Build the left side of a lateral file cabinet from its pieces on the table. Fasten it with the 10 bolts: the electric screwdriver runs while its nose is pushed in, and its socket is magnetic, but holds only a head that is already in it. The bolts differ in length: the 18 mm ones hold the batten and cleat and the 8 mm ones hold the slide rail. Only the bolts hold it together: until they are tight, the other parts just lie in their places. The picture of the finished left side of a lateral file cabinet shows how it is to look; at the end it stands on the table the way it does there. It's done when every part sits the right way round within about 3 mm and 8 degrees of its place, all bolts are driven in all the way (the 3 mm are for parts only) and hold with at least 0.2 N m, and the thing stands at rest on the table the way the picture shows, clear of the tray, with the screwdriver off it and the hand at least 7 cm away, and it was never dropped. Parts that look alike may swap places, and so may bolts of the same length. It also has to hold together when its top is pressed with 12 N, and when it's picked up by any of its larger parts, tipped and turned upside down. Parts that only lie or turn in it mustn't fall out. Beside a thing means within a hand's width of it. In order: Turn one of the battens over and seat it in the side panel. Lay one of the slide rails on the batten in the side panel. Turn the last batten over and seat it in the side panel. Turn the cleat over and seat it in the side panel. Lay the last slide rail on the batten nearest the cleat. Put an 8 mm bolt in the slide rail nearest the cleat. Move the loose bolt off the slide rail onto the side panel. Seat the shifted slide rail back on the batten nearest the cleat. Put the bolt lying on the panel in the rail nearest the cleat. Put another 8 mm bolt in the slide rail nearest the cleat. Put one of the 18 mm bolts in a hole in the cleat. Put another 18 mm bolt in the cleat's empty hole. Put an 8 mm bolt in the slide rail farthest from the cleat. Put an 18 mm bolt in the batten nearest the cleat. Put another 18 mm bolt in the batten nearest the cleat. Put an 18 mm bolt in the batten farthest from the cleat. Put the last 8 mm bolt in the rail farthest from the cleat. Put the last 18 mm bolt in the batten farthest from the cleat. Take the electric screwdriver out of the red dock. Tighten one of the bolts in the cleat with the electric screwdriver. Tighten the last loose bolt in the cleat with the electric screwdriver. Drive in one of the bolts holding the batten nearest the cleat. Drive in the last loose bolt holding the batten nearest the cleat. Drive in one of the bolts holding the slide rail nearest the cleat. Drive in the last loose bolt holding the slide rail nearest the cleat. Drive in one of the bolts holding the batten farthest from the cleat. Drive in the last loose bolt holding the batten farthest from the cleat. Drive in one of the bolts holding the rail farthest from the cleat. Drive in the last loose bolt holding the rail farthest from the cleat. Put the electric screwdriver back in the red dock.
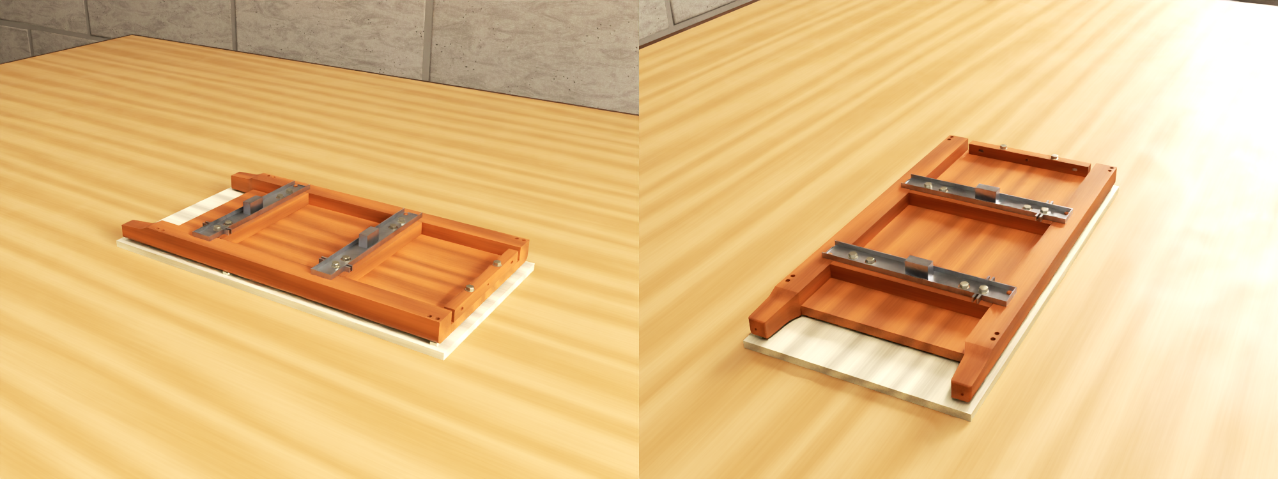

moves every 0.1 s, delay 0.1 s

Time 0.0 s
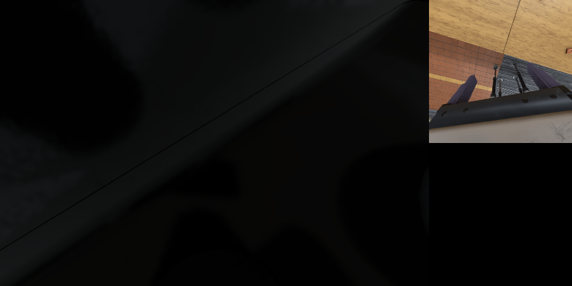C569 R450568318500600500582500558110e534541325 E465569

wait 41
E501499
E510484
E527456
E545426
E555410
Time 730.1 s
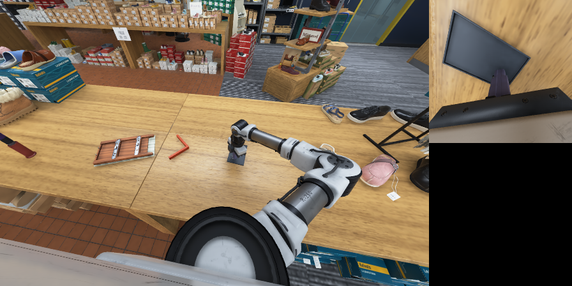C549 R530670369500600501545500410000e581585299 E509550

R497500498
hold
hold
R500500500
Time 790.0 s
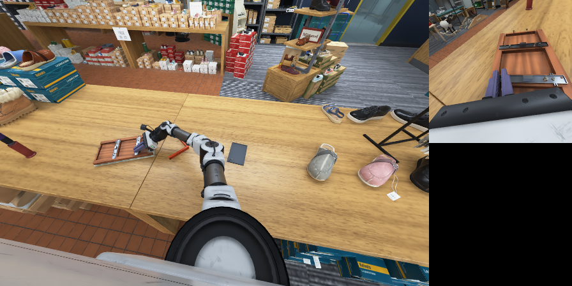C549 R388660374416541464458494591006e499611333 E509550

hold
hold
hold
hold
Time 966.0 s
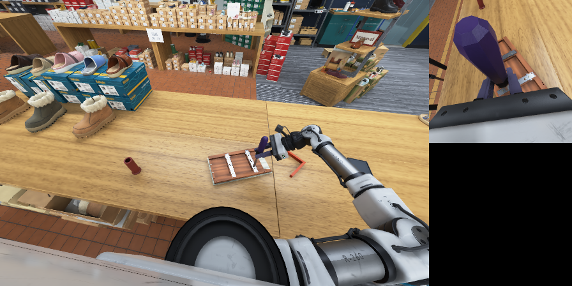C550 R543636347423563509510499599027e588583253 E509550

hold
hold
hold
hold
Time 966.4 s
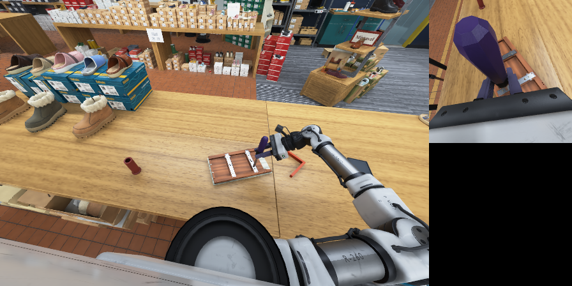C550 R543636347423563509510499599027e588583253 E509550

hold
hold
hold
hold
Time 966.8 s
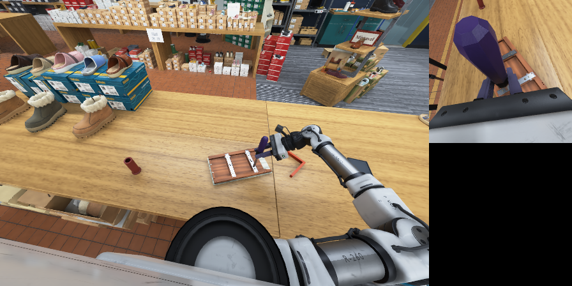C550 R543636347423563509510499599027e588583253 E509550

hold
hold
hold
hold
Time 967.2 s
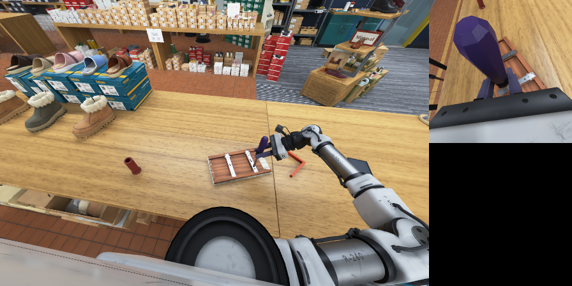C550 R543636347423563509510499599027e588583253 E509550

hold
hold
hold
hold
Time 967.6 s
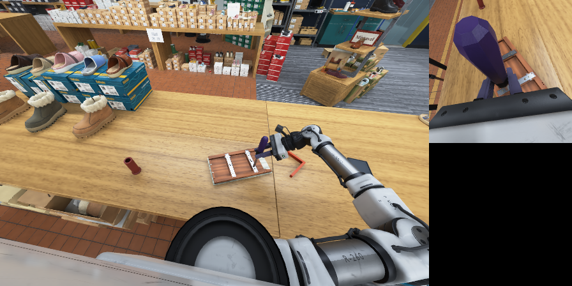C550 R543636347423563509510499599027e588583253 E509550

hold
hold
R501500500
R501500502496500499500
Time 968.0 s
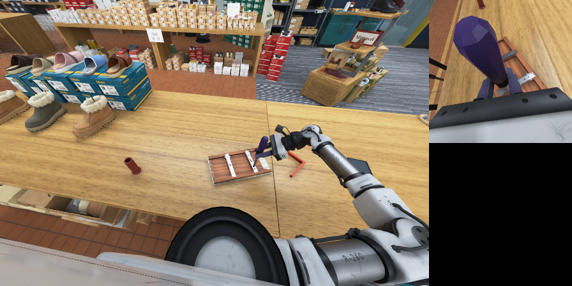C550 R543636347423563509510499599027e588583253 E509550

R500500506493500498500
R499500510488500496500
R498501515484500495500
R497502518481500495500
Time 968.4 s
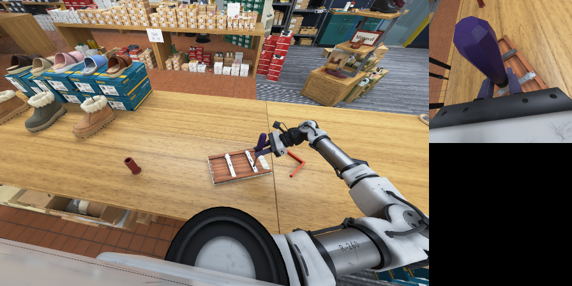C550 R543636350424565503510507599027e587580259 E509550

R497503518480500494500
R497503516483500495500
R498502513487500496500
R498500509492500497500
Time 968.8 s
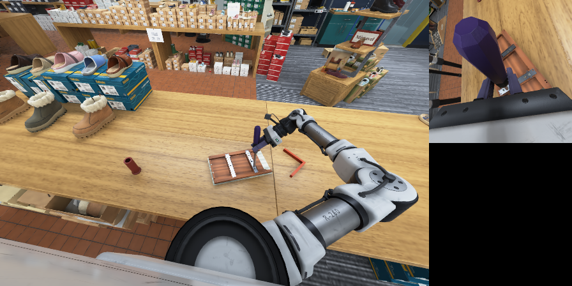C550 R542637356428568485511533594027e583575277 E509550

R498497505495500499500
R499494502499500500500
R500492502502500501500
R499487505508500502500
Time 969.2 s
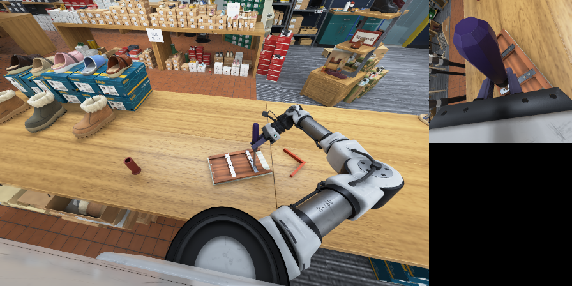C550 R541636359430568480512540591027e580574283 E509550

R499484508514500504500
R498486510521500505500
R497492511525500506500
R497499510522500505500
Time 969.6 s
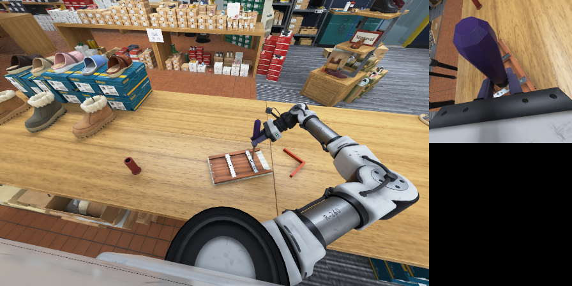C550 R541631362427568492511524597027e582574278 E509550

R498503508516501504500
R499505504509500502500
R500504501
hold
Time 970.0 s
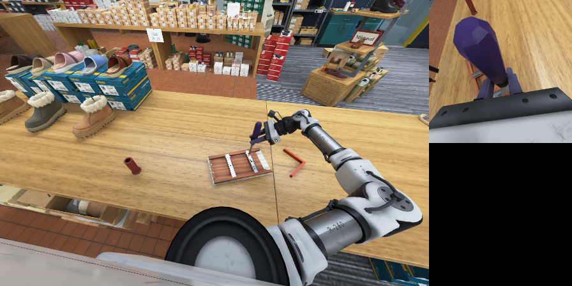C550 R540632365423564508510500599027e584581271 E509550

hold
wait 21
R500500499
R501500499
R501500499
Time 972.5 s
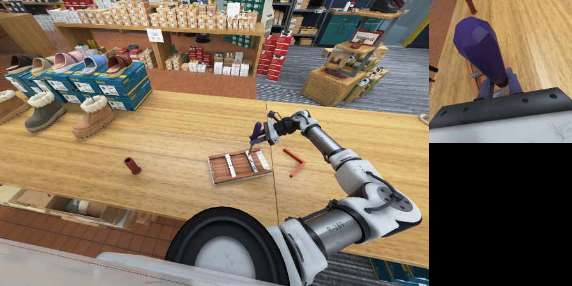C550 R540633365423564508510500599027e584581271 E509550

R501500499
R500501499
R500501500
R500501500
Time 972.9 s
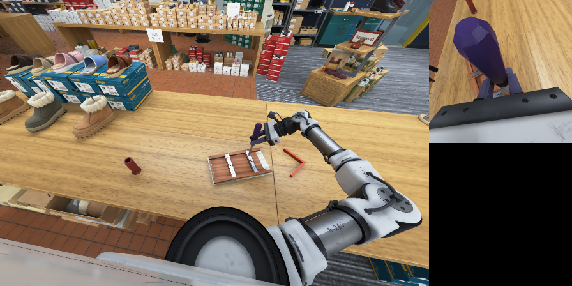C550 R540633365423564508510500599027e584581271 E509550

R500501500
R500501500
R501502500
R500503500
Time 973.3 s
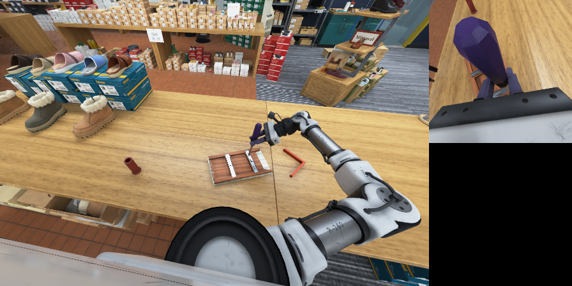C550 R540634365423564508510500599027e584582271 E509550

R500504500
hold
R500504500
hold
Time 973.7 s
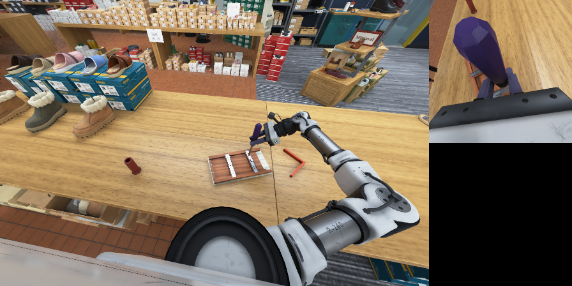C550 R540634365423563508510500599027e584582271 E509550

R500504500
hold
hold
hold
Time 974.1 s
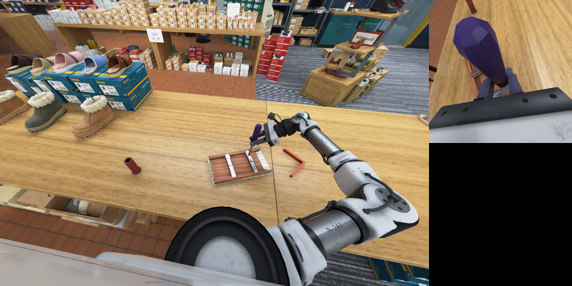C550 R540634365423563508510500599027e584583271 E509550

hold
hold
hold
hold
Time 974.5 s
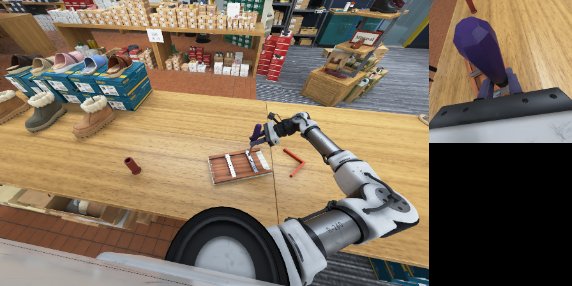C550 R540634365423563508510500599027e584582271 E509550

hold
R500503500
R500504500
hold
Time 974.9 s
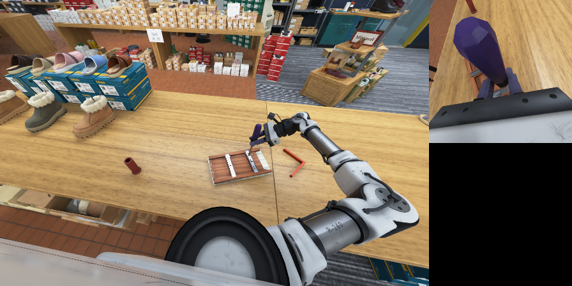C550 R540635365423563508510500599027e584582271 E509550

hold
R500504500
hold
hold
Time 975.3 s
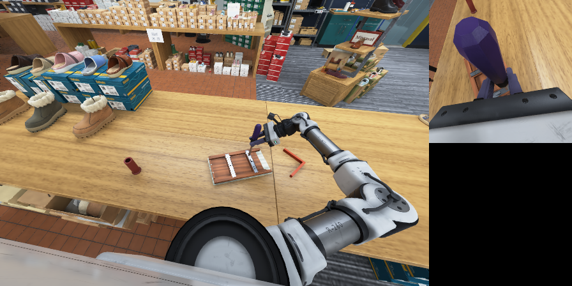C550 R540635365423563508510500599027e584583271 E509550

hold
hold
R500504500
hold
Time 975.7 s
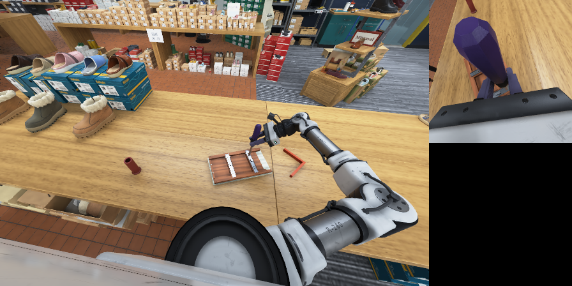C550 R540635365423563508510500599027e584583271 E509550

hold
hold
R500504500
hold
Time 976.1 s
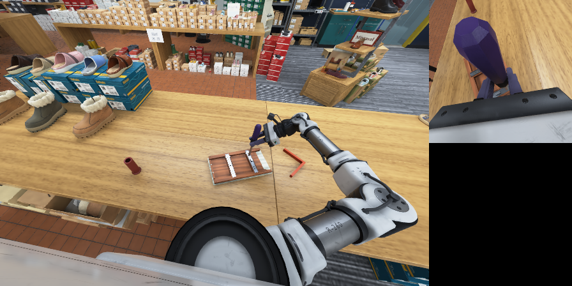C550 R540635365423563508510500599027e584583271 E509550

R501504500
hold
R500504500
hold
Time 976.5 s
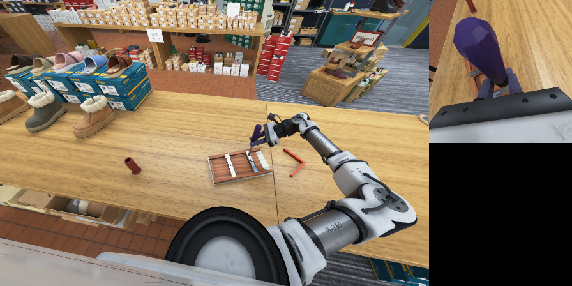C550 R540635365423563508510500599027e584583271 E509550

hold
R500504500
hold
hold
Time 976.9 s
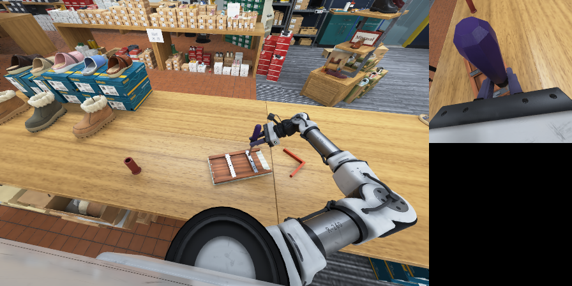C550 R540635365423563508510500599027e584583271 E509550

hold
hold
hold
hold
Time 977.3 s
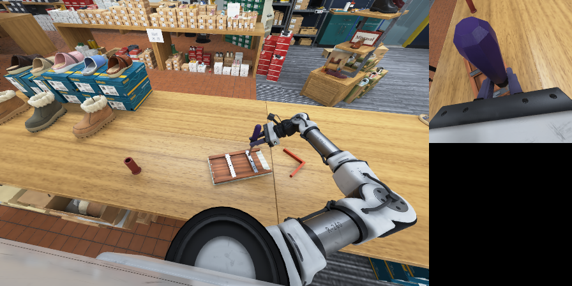C550 R540636365423563508510500599027e584583271 E509550

hold
R500504500
hold
hold
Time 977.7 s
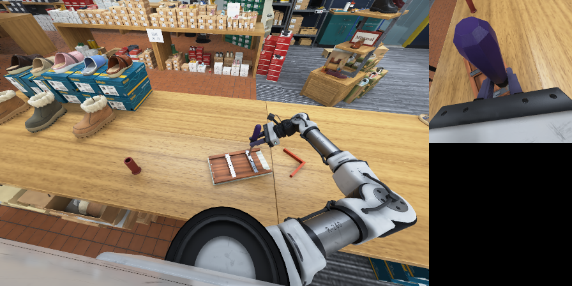C550 R540636365423563508510500599027e584583271 E509550

R500504500
hold
hold
hold
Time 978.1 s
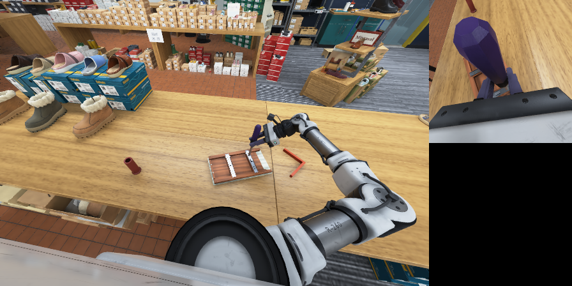C550 R540636365423563508510500599027e584583271 E509550

hold
hold
hold
hold
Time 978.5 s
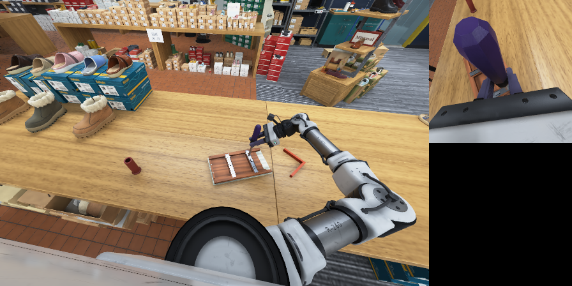C550 R540636365423563508510500599027e584583271 E509550

R500504500
hold
hold
hold
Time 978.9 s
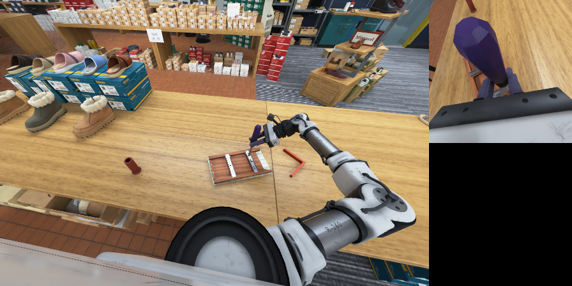C550 R540636365423563508510500599027e584583271 E509550

hold
R500504501
hold
R500502500
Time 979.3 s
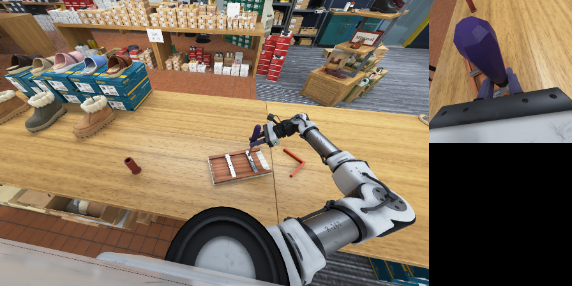C550 R540636365423563508510500600027e584583272 E509550

R499501500
R499500500
R499500500
R500500500
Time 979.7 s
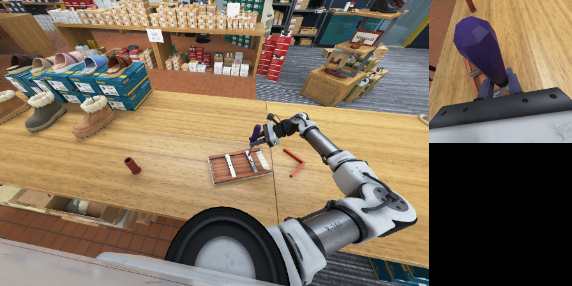C550 R540636365423564508510500599027e584583271 E509550

hold
hold
hold
hold
